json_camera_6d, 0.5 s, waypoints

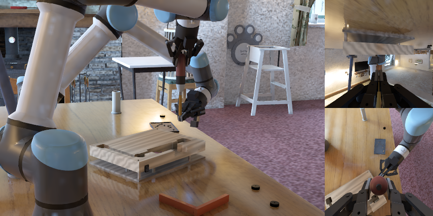R 67 -167 1670, -12 76 64, 97 -5 25, 33. L 74 30 1745, -44 41 -80, 90 12 -43, 1. Camera 525, 2 -97 -22
{"right": {"position": [0.067, -0.167, 1.670], "rotation": [-0.219, -0.651, 0.727, 0.968, -0.052, 0.246], "gripper": 0.033}, "left": {"position": [0.074, 0.030, 1.745], "rotation": [0.081, 0.902, 0.424, 0.896, 0.120, -0.428], "gripper": 0.001}}

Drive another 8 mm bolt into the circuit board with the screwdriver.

{"right": {"position": [0.068, -0.166, 1.671], "rotation": [-0.221, -0.648, 0.729, 0.968, -0.055, 0.244], "gripper": 0.023}, "left": {"position": [0.074, 0.030, 1.745], "rotation": [0.080, 0.899, 0.431, 0.895, 0.125, -0.427], "gripper": 0.000}}
